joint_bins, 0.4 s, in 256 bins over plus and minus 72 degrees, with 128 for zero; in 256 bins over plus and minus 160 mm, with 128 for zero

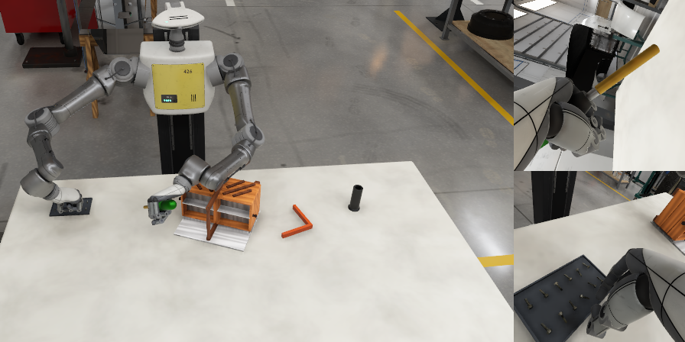R joints 44 61 -37 80 105 -102 -82, 562 -438 28, -16 -14 -98, -35 93 -8, 1, tips 18 38 122, 19 64 124, 7 47 80, -11 43 71. L joints 66 17 -38 53 -111 32 123, 850 -95 181, 67 -14 -73, -21 91 -37, 0, tips 22 -64 115, 22 -41 73, 6 -40 74, -10 -36 67. Torso joints 635. Base. Camera 2077 -5 1333, -78 15 -60, 15 99 5

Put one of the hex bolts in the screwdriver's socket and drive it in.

128 128 128 129 128 127 126 0 128 129 128 128 126 128 128 128 128 128 128 128 128 128 128 128 128 128 128 0 128 128 128 127 128 128 127 128 128 128 128 128 128 128 128 128
